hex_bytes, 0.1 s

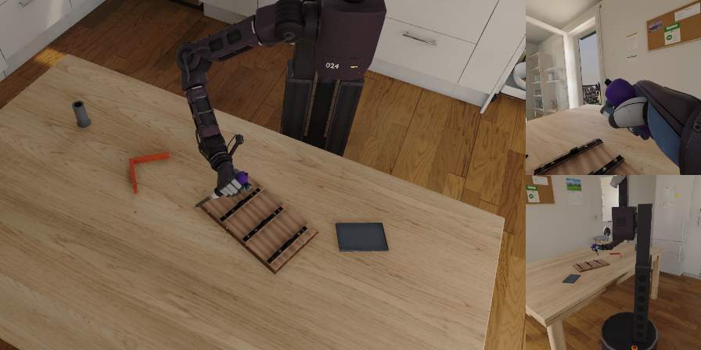R 17 1061 760, 72 45 -54, -26 -54 -80, 0, tips 30 51 88, 17 29 65, 4 29 64, -7 23 60, -18 22 56. Base. Camera 1208, 4 79 62, 100 -6 0

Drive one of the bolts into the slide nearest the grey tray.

87F8AC8A67628708A2FFF80080080080080080080080080080080080080D800800800800800
